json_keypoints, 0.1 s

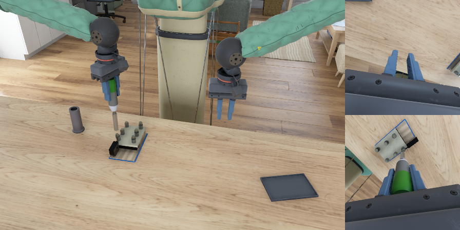R 611 -75 218, 0 0 -100, 94 -34 0, 31. L 588 295 181, 0 0 -100, 15 -99 0, 22. Base. Camera 1413 334 721, -81 -21 -55, -24 97 0
{"right": {"points": [611.5, -74.6, 338.4, 587.4, -66.0, 218.4, 635.5, -83.5, 218.4]}, "left": {"points": [587.7, 294.7, 300.9, 591.1, 274.3, 180.9, 584.8, 315.4, 180.9]}, "base": [0.0, 0.0, 0.000]}

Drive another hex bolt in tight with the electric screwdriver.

{"right": {"points": [611.8, -74.9, 339.2, 602.4, -71.7, 219.2, 621.2, -78.5, 219.2]}, "left": {"points": [587.7, 294.6, 300.9, 591.1, 274.2, 180.9, 584.8, 315.4, 181.0]}}
